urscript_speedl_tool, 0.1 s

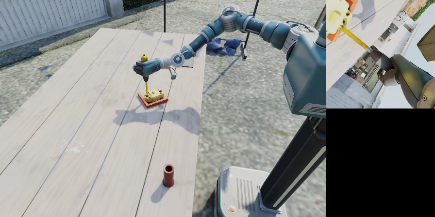R -148 584 937, -85 8 53, -51 14 -85, 0, tips 12 46 122, 17 53 124, 6 40 73, -10 39 71, -22 38 69. Base. Camera 1538, 0 69 73, 100 1 0

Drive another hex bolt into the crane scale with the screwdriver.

speedl(in_tool([0.000, 0.000, 0.000, 0.00, 0.00, 0.00]), a=5)
rq_move(254)
set_thumb([0.000, 0.000, 0.000])
set_index([0.000, 0.000, 0.000])
set_middle([0.000, 0.000, 0.000])
set_ring([0.000, 0.000, 0.000])
set_little([0.000, 0.000, 0.000])
set_base([0.000, 0.000, 0.00])
